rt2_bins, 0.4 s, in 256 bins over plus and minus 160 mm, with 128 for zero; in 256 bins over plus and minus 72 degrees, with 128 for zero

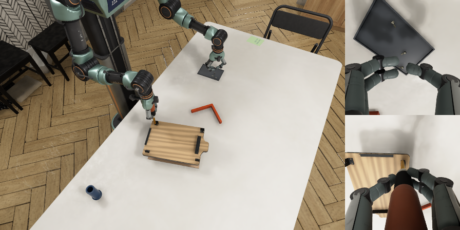R 389 -270 196, 0 6 -100, -41 91 5, 18, tips 0 -18 145, 12 16 145, -12 18 146. L 479 273 50, 0 0 -100, 76 65 0, 11, tips 0 14 130, 12 -13 131, -12 -14 130. Base. Camera 828 -720 1088, -32 45 -83, 86 52 -5

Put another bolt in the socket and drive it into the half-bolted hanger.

0 127 128 126 128 128 128 248 128 128 128 128 128 128 128 128 128 128 128 128 128 128 128 234 128 128 128 128 128 128 128 128 128 128 128 128
